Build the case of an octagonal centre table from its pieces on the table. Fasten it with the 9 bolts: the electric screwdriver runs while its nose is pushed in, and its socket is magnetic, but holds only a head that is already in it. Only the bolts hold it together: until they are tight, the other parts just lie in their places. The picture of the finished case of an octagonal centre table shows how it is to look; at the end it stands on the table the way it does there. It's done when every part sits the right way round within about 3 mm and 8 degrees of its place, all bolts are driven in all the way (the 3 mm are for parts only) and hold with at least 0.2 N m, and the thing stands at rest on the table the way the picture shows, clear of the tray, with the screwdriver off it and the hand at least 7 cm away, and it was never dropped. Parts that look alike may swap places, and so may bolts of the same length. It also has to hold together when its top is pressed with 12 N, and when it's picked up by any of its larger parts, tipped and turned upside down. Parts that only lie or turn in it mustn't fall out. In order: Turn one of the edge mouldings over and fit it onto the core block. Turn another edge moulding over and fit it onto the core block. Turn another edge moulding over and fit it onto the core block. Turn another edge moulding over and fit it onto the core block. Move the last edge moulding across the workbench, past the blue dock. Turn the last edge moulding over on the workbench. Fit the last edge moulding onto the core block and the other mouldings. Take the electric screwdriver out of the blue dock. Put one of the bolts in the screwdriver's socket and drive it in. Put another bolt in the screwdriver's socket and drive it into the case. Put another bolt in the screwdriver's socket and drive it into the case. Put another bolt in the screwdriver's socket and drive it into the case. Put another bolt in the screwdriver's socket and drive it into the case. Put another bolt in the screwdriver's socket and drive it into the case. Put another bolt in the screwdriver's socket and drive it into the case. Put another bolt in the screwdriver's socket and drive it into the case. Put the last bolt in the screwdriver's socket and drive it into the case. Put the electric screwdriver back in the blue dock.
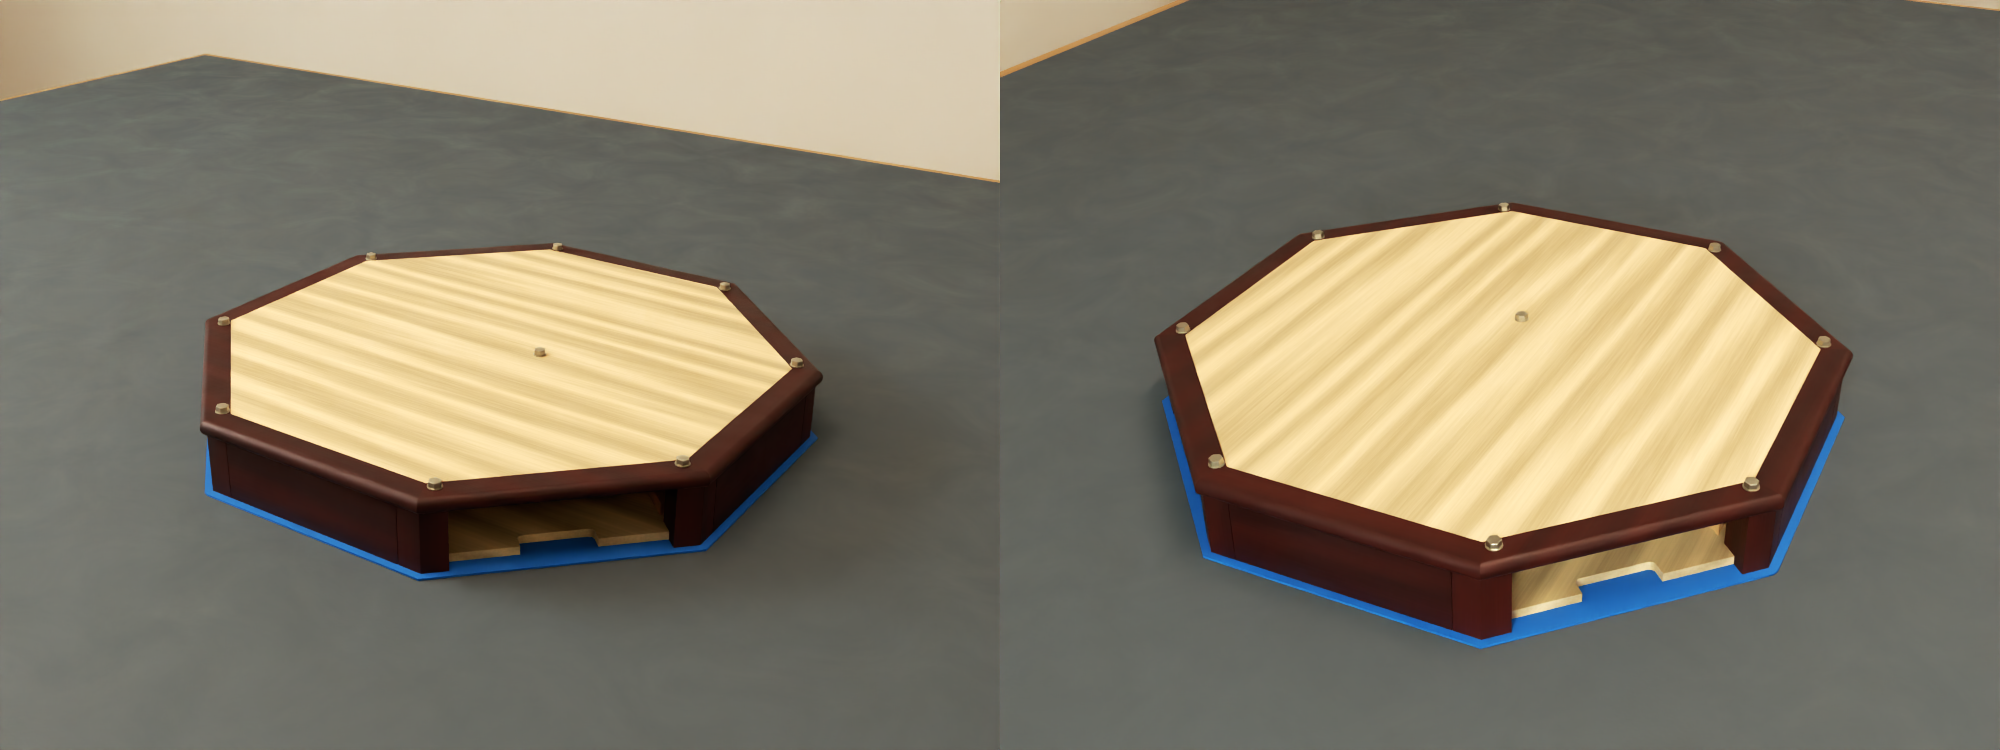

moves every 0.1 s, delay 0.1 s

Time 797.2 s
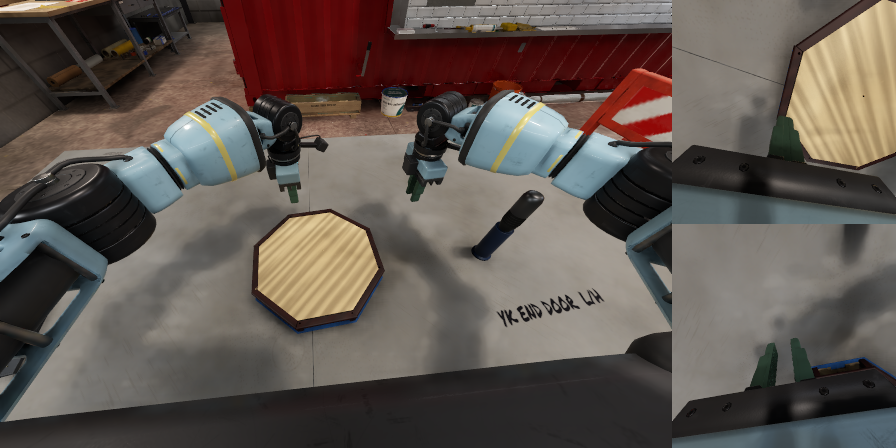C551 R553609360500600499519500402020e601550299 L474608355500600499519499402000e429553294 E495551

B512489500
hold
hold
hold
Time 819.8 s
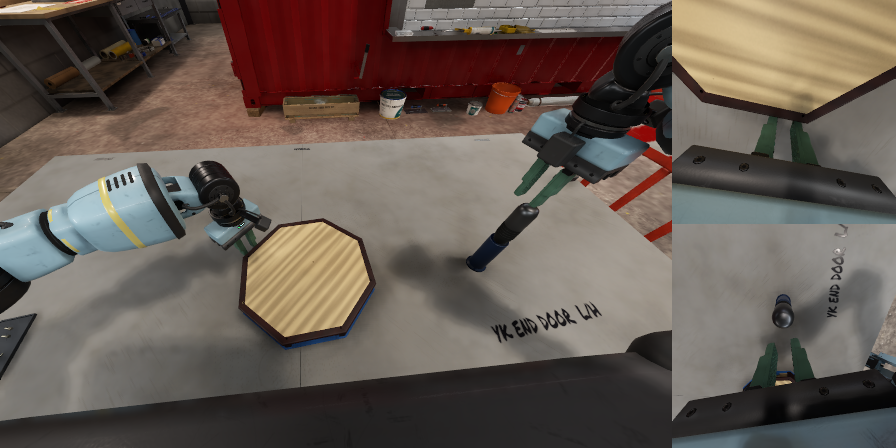C551 R587573321500600499537500407020e636544268 L445627329499600500444500417019e390562275 E495551

E445480
E413469
E393462
E392462
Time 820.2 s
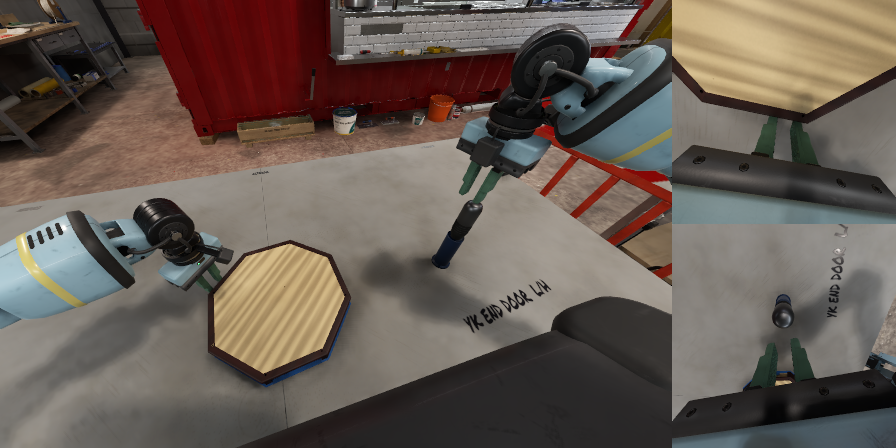C545 R555575341500600499564500423020e618546306 L418629305499600500472500404019e382564238 E477545

E411468
E444480
hold
hold
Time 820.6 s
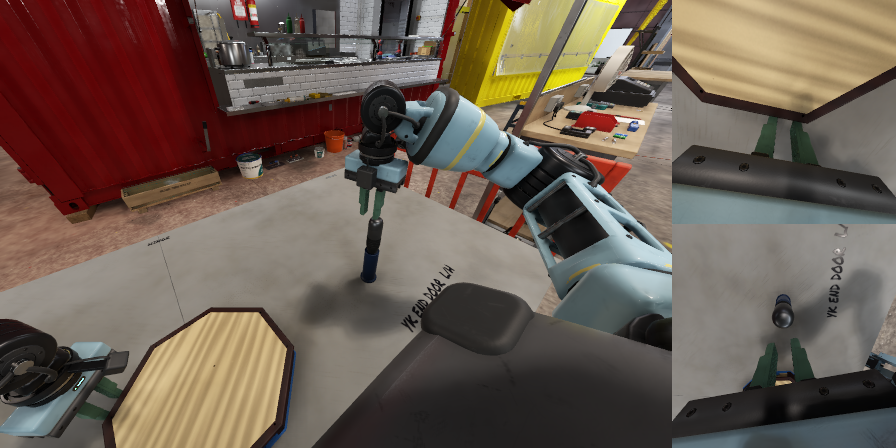C538 R518577351500600499584500446020e589548337 L398631275499600500502500400019e385566200 E459538

hold
hold
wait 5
R501500501500501500507
R503500502500503500500 L499500500
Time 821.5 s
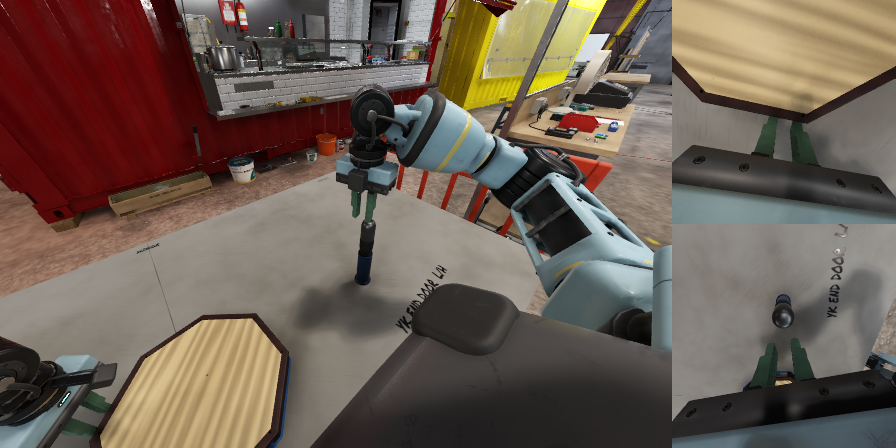C538 R517577351500600500585500447021e588548338 L398631274500600500503500400019e385566199 E459538

R505501504500506500523 L498497500
R506502506500510500500 L496492500
R507504508500512500520 L495486500
R508507508500513500500 L495480500
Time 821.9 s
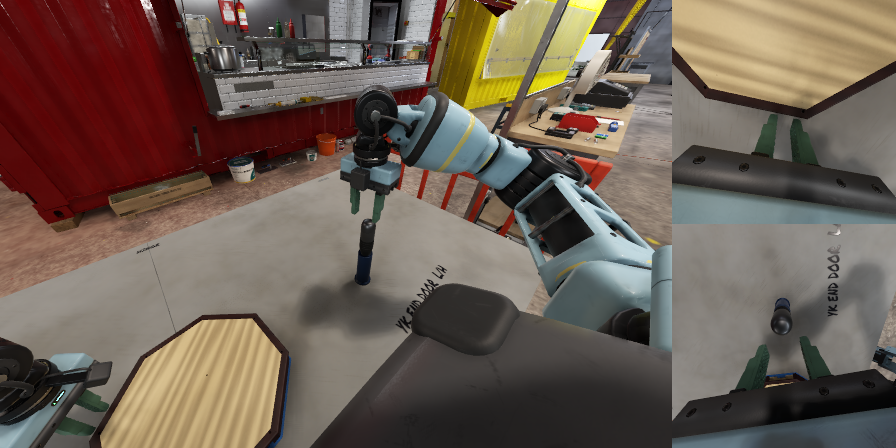C538 R519578354500600500577500436058e590549337 L397628274500600500503500400019e385565198 E459538

R507510507500512500512 L497475500
R505513505500509500500 L498470500
R503514503500506500500 L498469500
R501513501 L499473500
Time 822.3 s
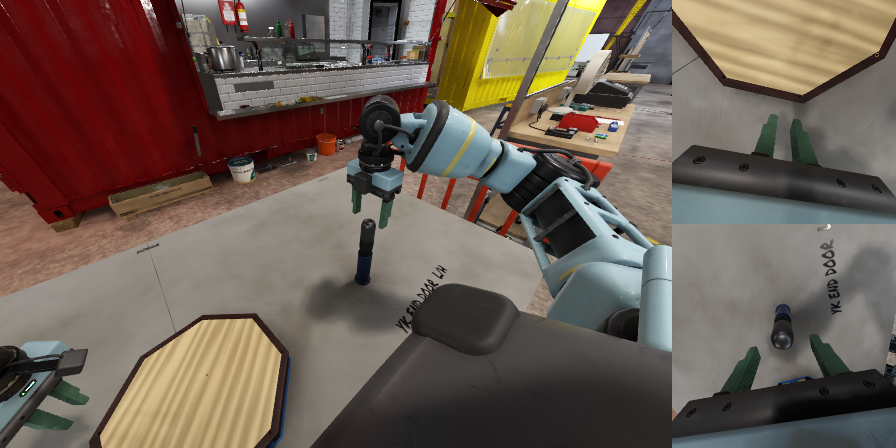C538 R522584356500600499567499425070e593550336 L395615274500600500503500400019e384559198 E459538

R501511500 L500480500
R501508500 L500486501
R500505500 L500492500
hold
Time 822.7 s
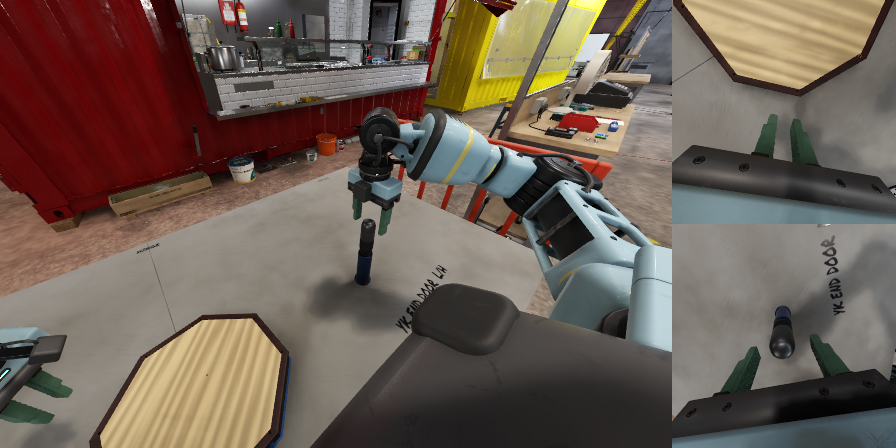C538 R522587356500600499566499425070e594551335 L395609274500600500503500400019e383557198 E459538

hold
hold
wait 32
R500503500
R500506500
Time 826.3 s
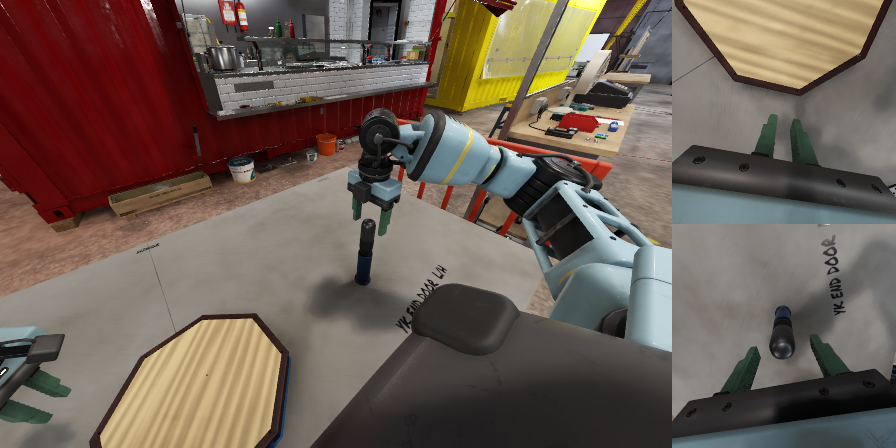C538 R522588356500600499566500425070e594551335 L395609274500600500503500400019e383557198 E459538

R501512501
R501517502
R500520502
R499520502
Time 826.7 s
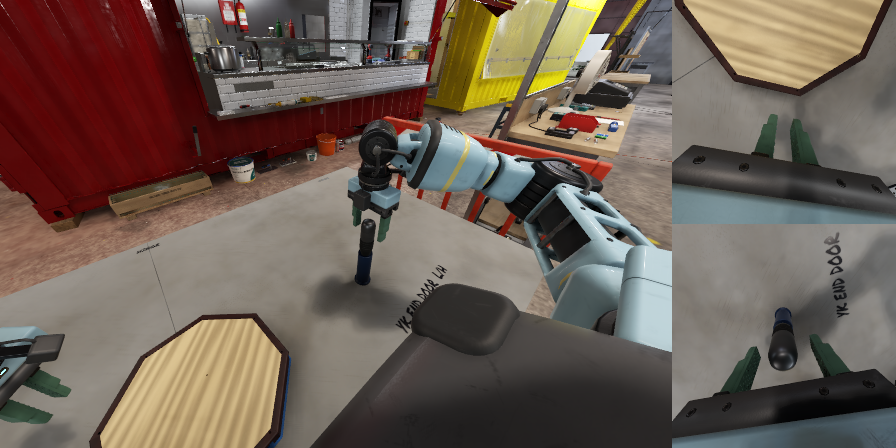C538 R522595357500600499566499425070e595553335 L395609274500600500503500400019e383557198 E459538

R500520500
R500519499
R500515499
R500510500
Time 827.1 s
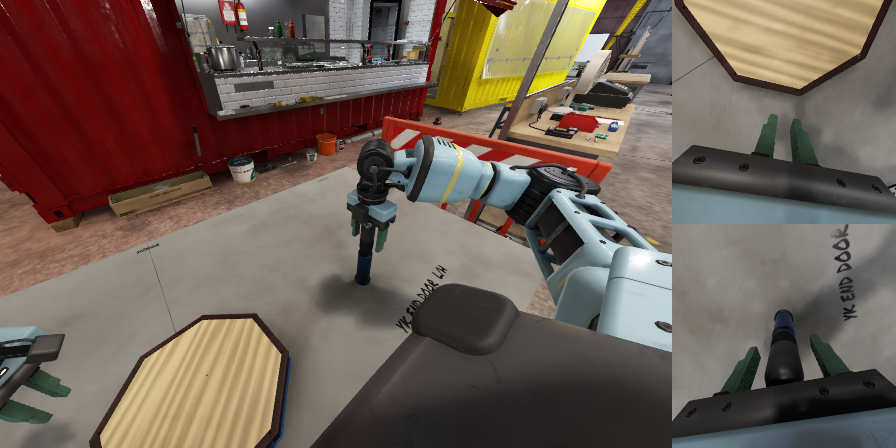C538 R522603357500600499566499425070e595555334 L395609274500600500503500400019e383557198 E459538

hold
R500501500
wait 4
R500501500
R500502500
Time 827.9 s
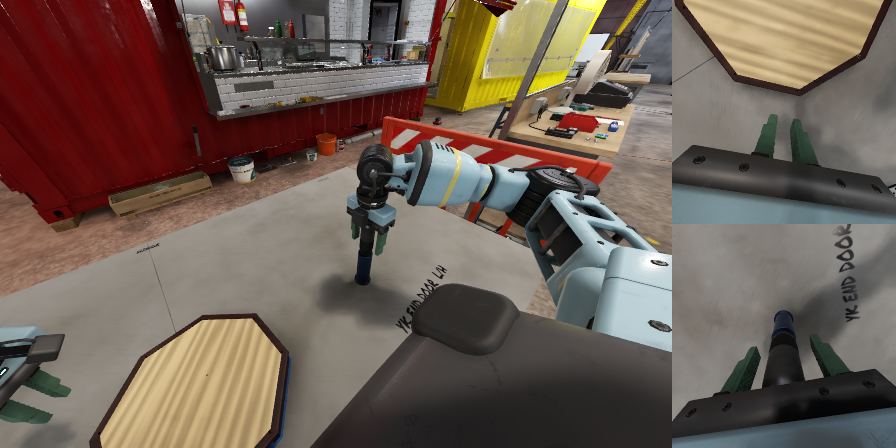C538 R522604357500600499566500425070e595555334 L395609274500600500503500400019e383557198 E459538

R500502500
R500502500
R500502500
R500503500
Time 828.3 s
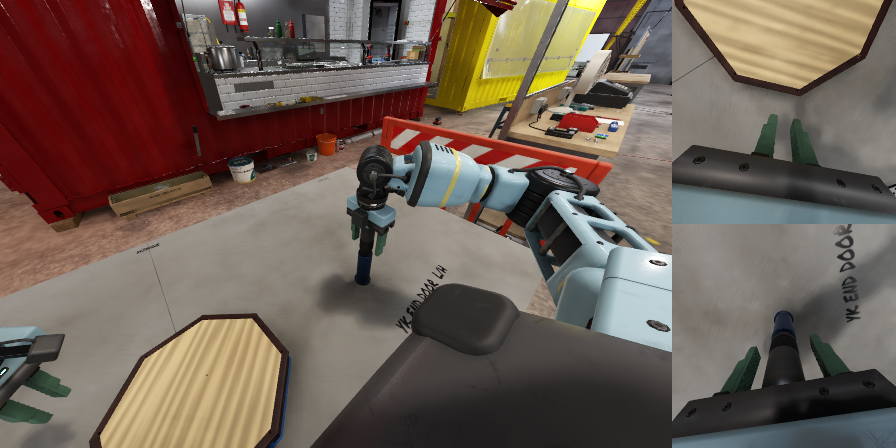C538 R522605357500600499566500425070e595556334 L395609274500600500503500400019e383557198 E459538

R500503500
R500500500
hold
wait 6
R500500500500500500460
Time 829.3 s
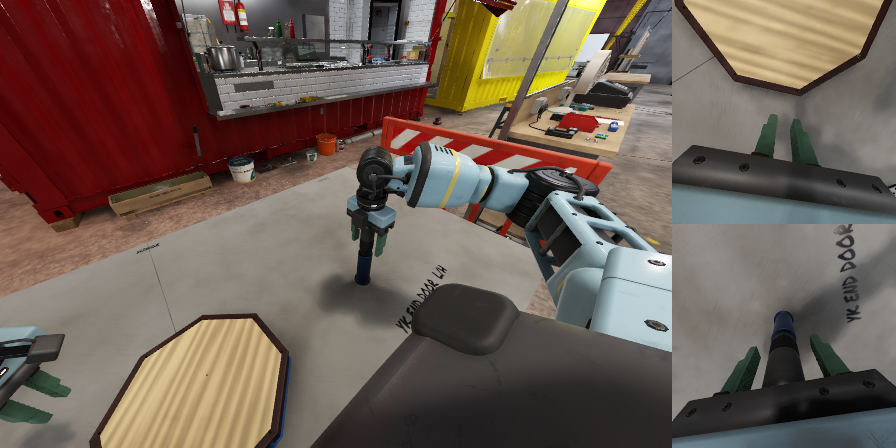C538 R522605357500600499566500425070e595556334 L395609274500600500503500400019e383557198 E459538

R500500500500500500460
R500500500500500500460
R500500500500500500460
R500500500500500500461
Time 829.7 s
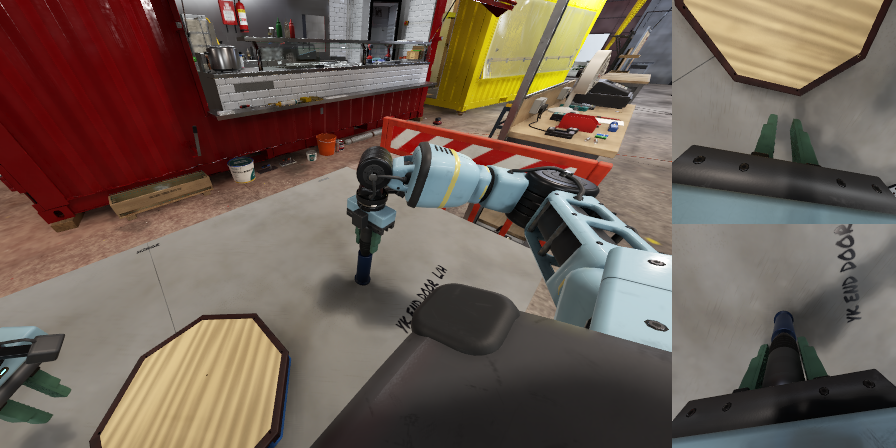C538 R522605357500600500566500425037e595556334 L395609274500600500503500400019e383557198 E459538

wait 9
R500499500
R500496500
R500490499
R500482499
R500475500
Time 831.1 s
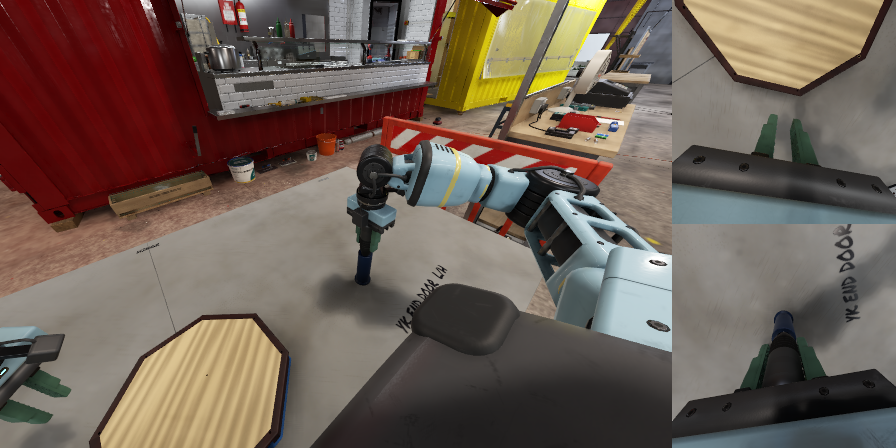C538 R522603357500600499566499425037e595555334 L395609274500600500503500400019e383556198 E459538

R499469501
R499466501
R500464501
R500465499
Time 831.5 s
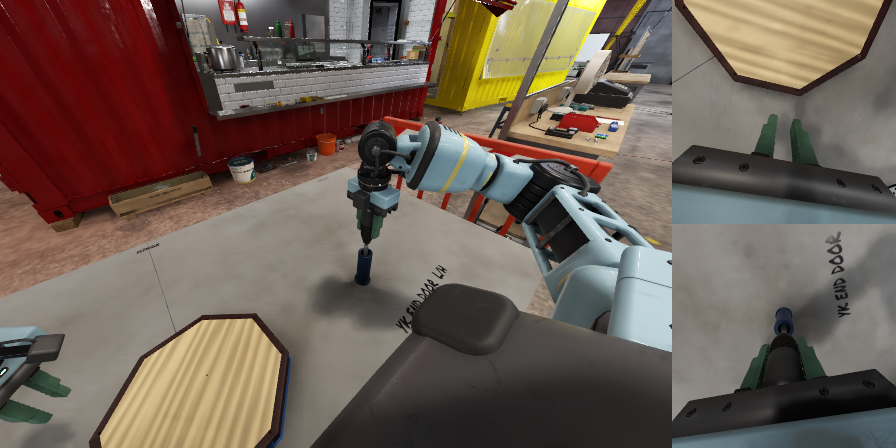C538 R522589357500600499566499425037e593552335 L395609274500600500503500400019e384556198 E459538

R497467496
R492472493
R487478488e487489505
R483484484e487487505
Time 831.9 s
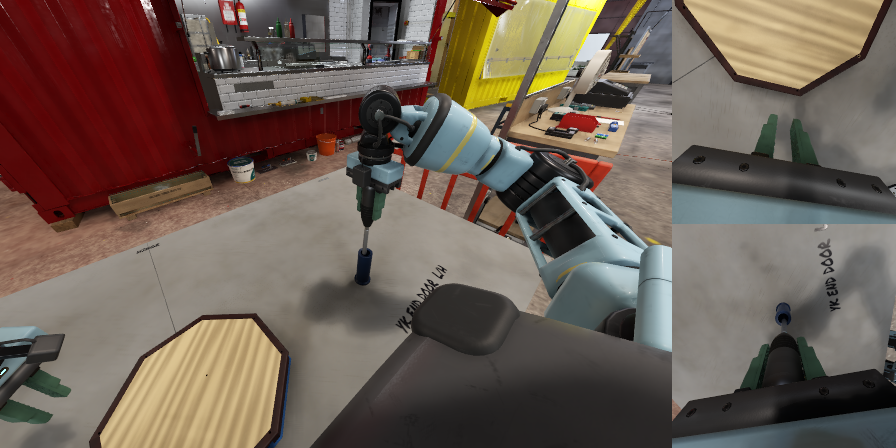C538 R520576355500600499566500425037e588548338 L395609274500600499503500400019e384556198 E459538

R478491480e485487505
R476497479e483490505
R478500481 Le499501500
R483505485e487499504
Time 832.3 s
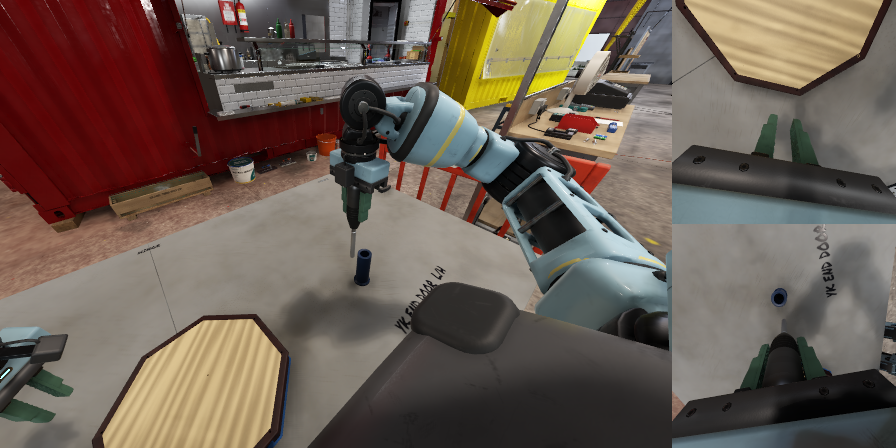C538 R509575347500600500566500425037e581547341 L395610275499600500503500400019e383558198 E458538

R488502490 Le499503500
R492497494e494495501
R497502496 Le500504500
hold
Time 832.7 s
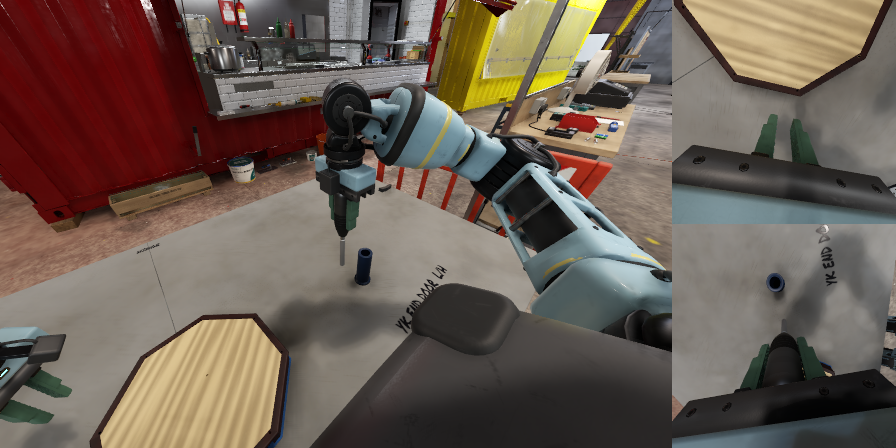C538 R505575342500600500566500425037e578545341 L395609275499600500503500400019e383557198 E459538

hold
hold
hold
hold
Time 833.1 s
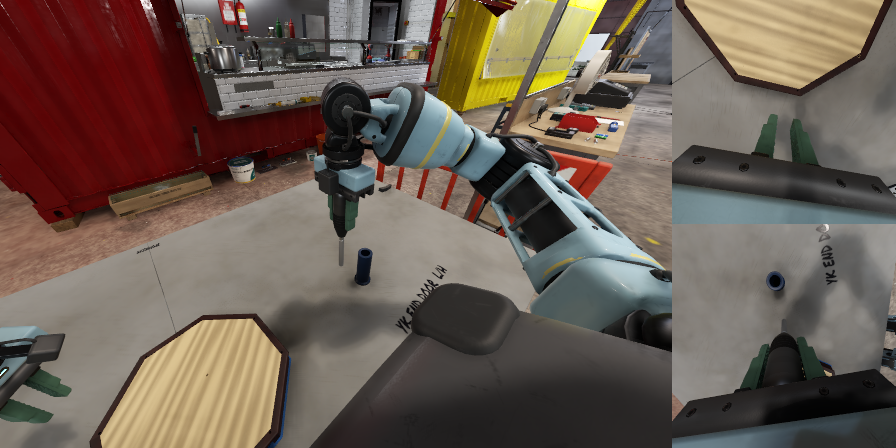C538 R505574342500600500566500425037e578545341 L395609274500600500503500400019e383557198 E459538

B499503500
B498507500
B498511500
B497515500
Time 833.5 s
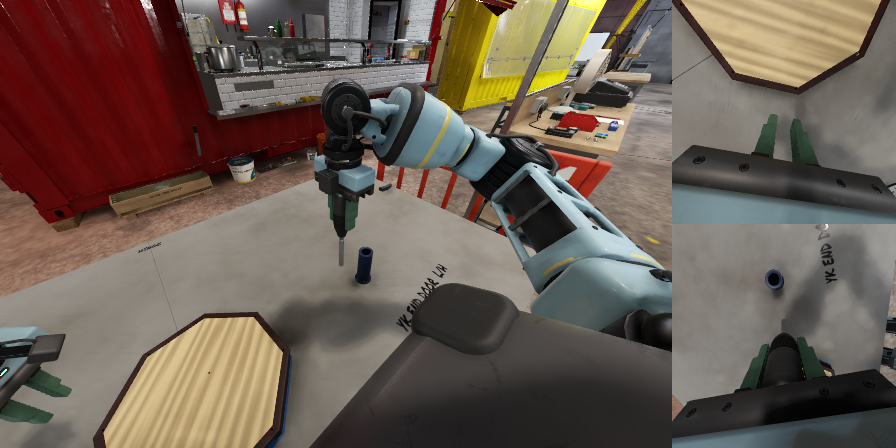C538 R505574342500600499566500425037e578545341 L395609274500600500503500400019e383557198 E458538

B496519500
B495522500
B495524500
B494527499
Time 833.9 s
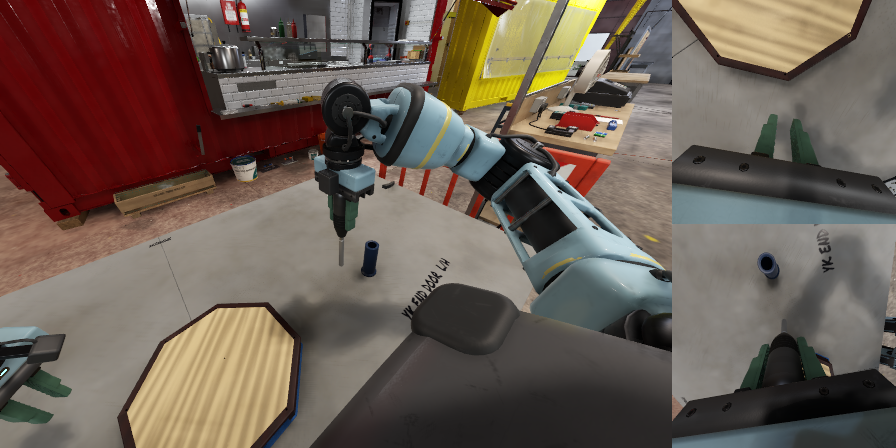C538 R505574342500600499566500425037e578545341 L395609274500600500503500400019e383557198 E459538

B494530499
B493532500
B492534500
B492535500
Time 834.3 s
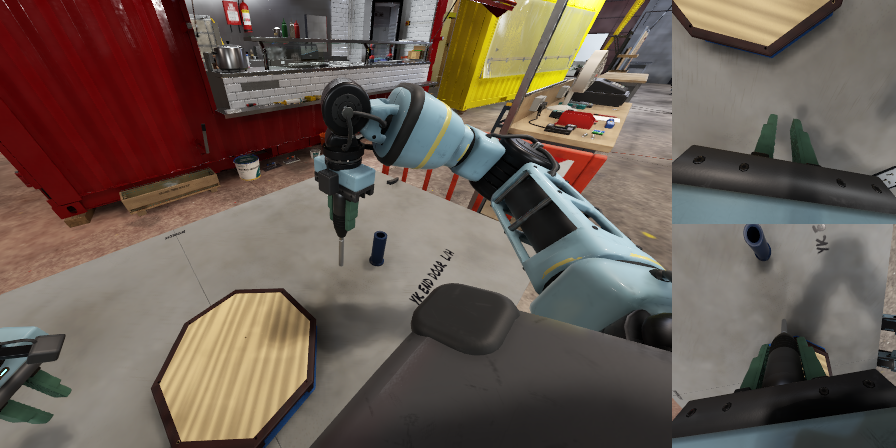C538 R505574342500600499566500425037e578545341 L395609274500600500503500400019e384557198 E459538

B492536500
B492537500
B492538499
B492538499
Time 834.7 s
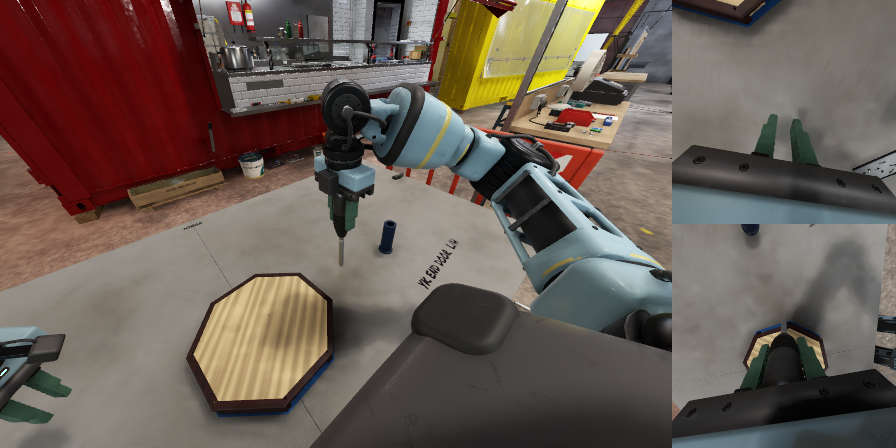C538 R505574342500600499566500425037e578545341 L395609274500600500503500400019e384557198 E459538

B492537500
B492536500
B492535500
B493533499
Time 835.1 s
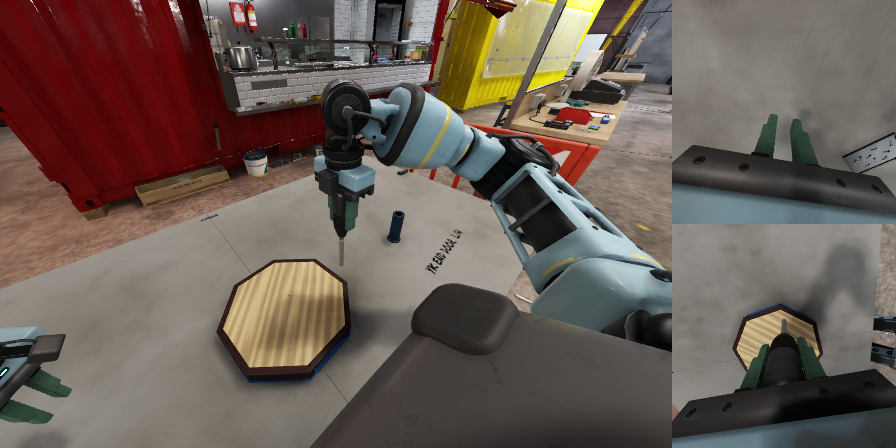C538 R505574342500600499566500425037e578545341 L395609274500600500503500400019e384557198 E459538

B494531499
B494529500
B494527500
B494524500
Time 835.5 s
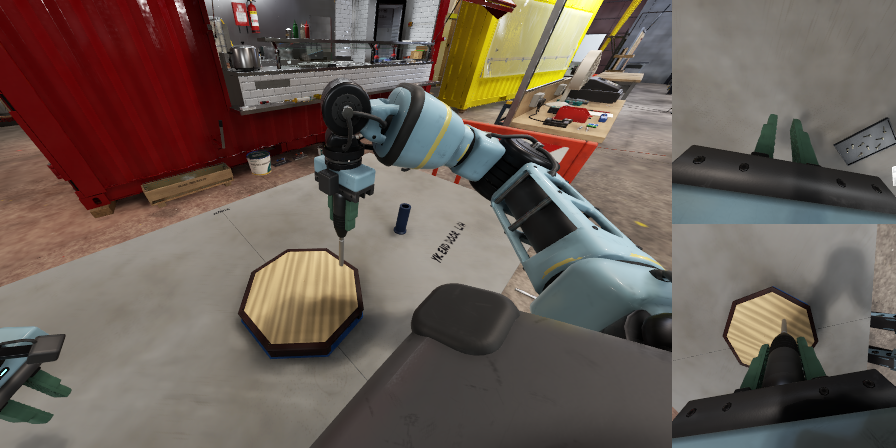C538 R505574342500600499566500425037e578545341 L395609274500600500503500400019e384557198 E459538

B495521500
B497517500
B498513500
B498509500
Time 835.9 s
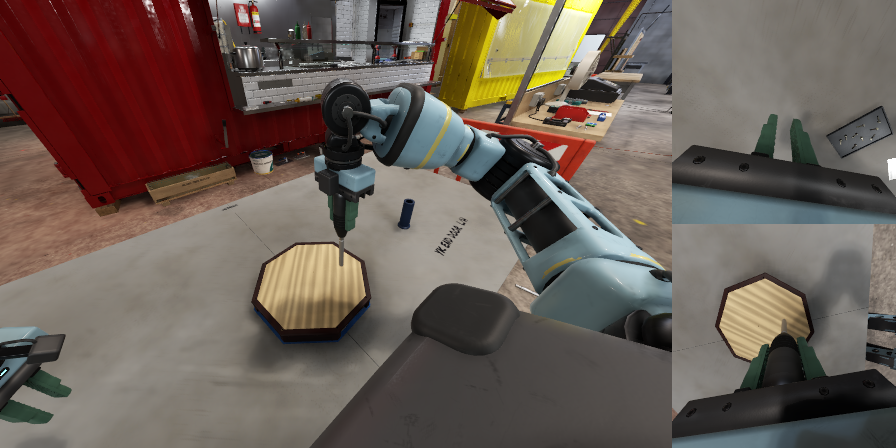C538 R505574342500600500566500425037e578545341 L395609274500600500503500400019e384557198 E459538

B498506500
hold
hold
hold
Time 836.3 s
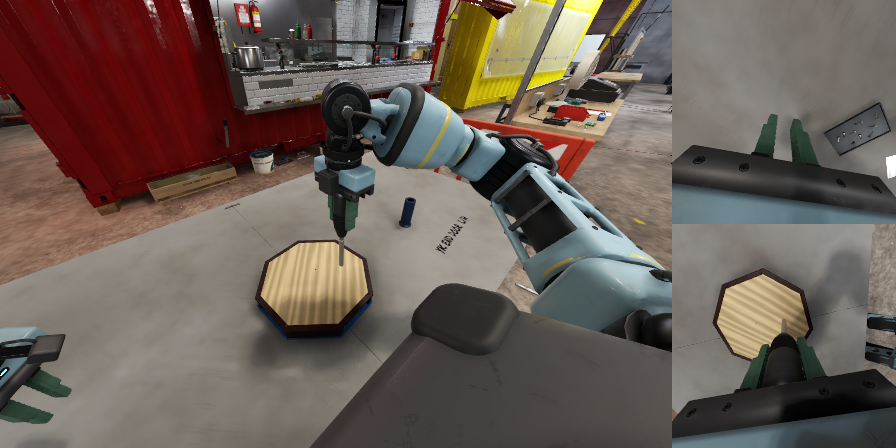C538 R505574342500600500566500425037e578545341 L395609274500600500503500400019e383557198 E459538

hold
hold
hold
hold
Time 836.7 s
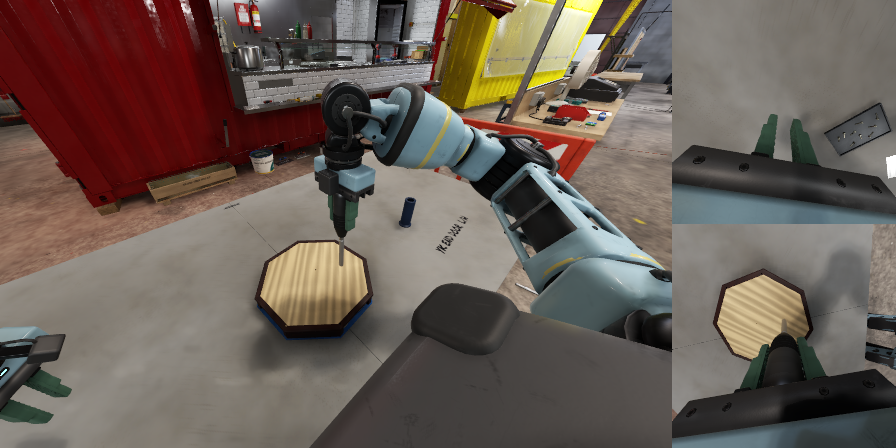C538 R505574342500600499566500425037e578545341 L395609274500600500503500400019e384557198 E459538

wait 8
E507502
E529510
E561521
E593532
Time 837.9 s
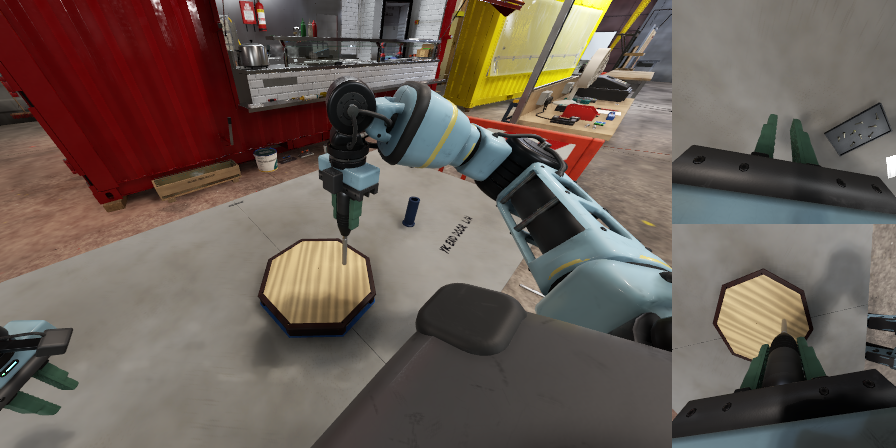C539 R513574342500600499561500421037e585544336 L399608281500600500497500400019e382556206 E462539

E616540
E624543
E615540
E590531
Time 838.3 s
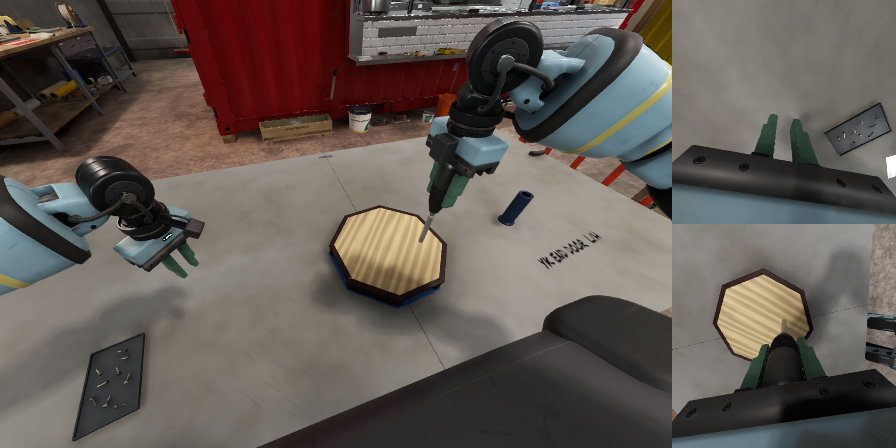C549 R565570325500600500517500401037e626541286 L436605325499600500450500413019e385553267 E490549

E555519
hold
hold
hold
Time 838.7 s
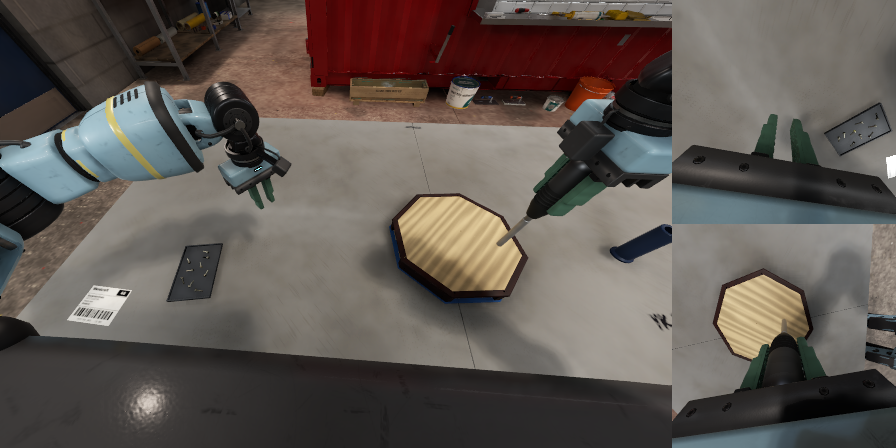C554 R587569308500600500492500400037e636539254 L461603340499600500430500428019e398551295 E505554

hold
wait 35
R499498500 L499500499
R495495501 L496499497500498500500
R489491501e496490506 L491498495500496500503
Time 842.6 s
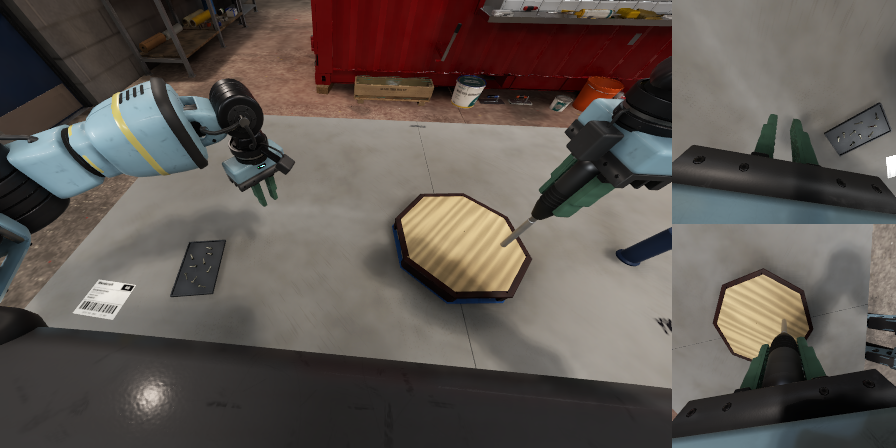C554 R586568307500600500491500400037e636539254 L461603339499600500431500428019e398551295 E505554

R482488501e493481508 L485498491500494500500
R474485502e489478513 L480497487500491500497e481499488
R466483503e484475518 L475497485500489500500
R460484504e479478523 L470500482499487500497
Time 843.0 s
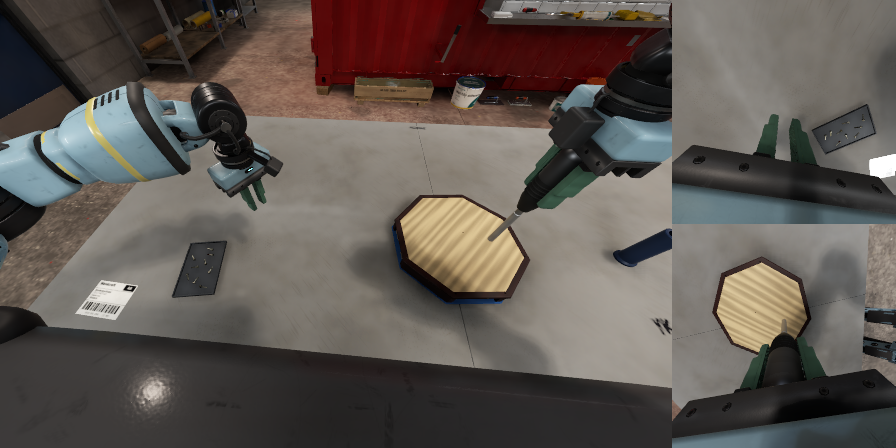C554 R575564309500600499492499400037e631531261 L453604334499600499441499420016e389551290 E505554

R455482506 L467496483501486500500e470499477
R452491505e471488528 L465505479500486500500
R452493505 L465504479499486500500
R452491505 L466501480500486500496
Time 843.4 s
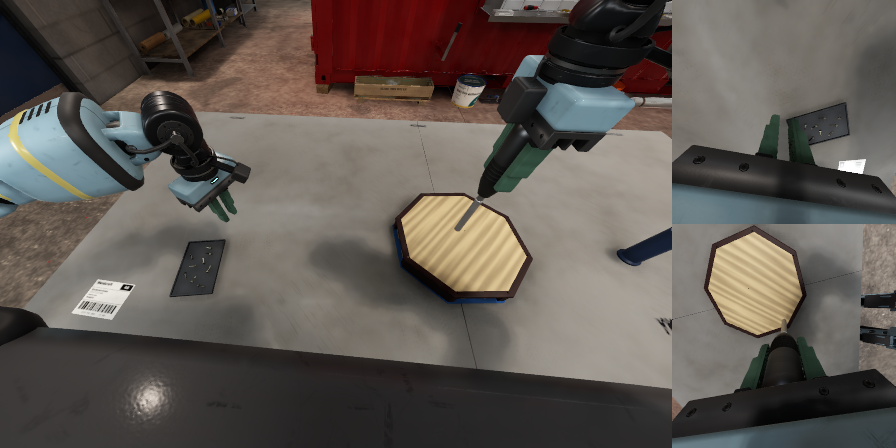C554 R554556311500600500491500400037e618522272 L438602326500600500459500409014e376550278 E505554

R451496505 L468509480500486500500
R450496505e462489523 L470512482500486500500
R450498505 L470514483499486500500
R451500504 L471517484500486500500
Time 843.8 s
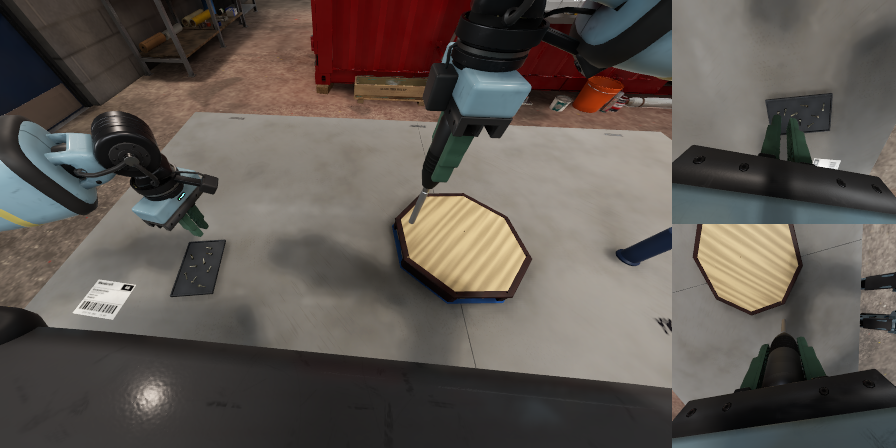C554 R532556313500600500491500400037e601519283 L424607318500600500480500402010e367550266 E505554

R453503503 L473521484500486500500
R458503503 L477521486500487500500
R466504503 L482519488500490500500
R475504502 L487515491500492500500
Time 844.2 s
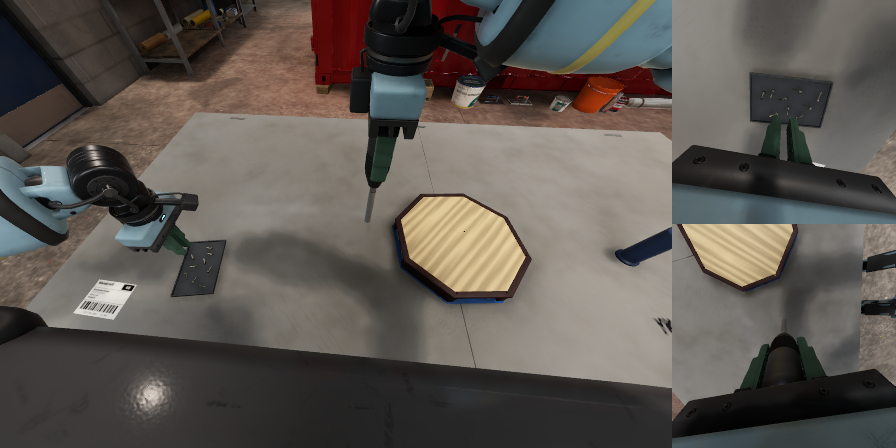C554 R514558315500600500492500400037e585519289 L414616312500600500499500400010e362551255 E505554

R483503502 L492511494500494500500
R490502502 L496507497500497500500
hold
R499499500
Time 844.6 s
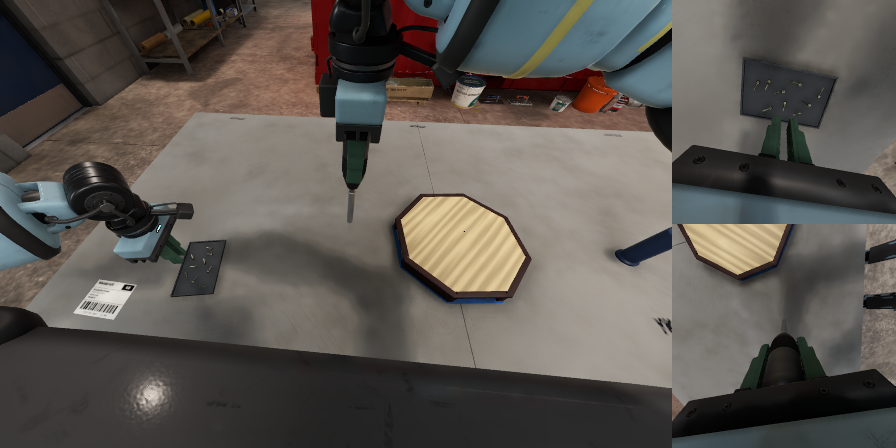C554 R509559315500600500491500400037e580519290 L411620310500600500505500400010e361551253 E505554

hold
hold
R500499500
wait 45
L499503499
L499508499
